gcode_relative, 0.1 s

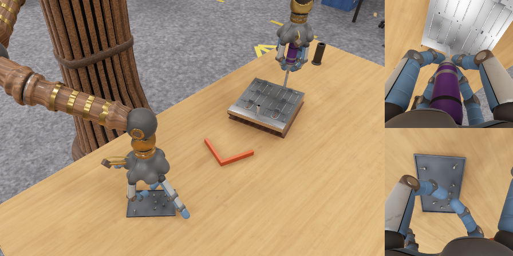R 723 -327 794, -1 0 -100, -13 99 0, 13, tips 0 -16 163, 146 0 158, 0 16 162, -146 0 158. L 707 391 935, 3 -3 -100, -15 -99 2, 20, tips 0 21 177, 24 0 178, 2 -19 177, -16 0 177. Base. Camera 1260 -660 1630, -53 51 -68, 69 72 0

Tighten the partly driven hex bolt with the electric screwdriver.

T1 G91 G1 X0.0 Y0.0 Z0.0 A0.0 B0.0 C0.0 S13.0
T2 G91 G1 X0.9 Y0.6 Z-0.3 A0.0 B0.0 C0.0 S4.7
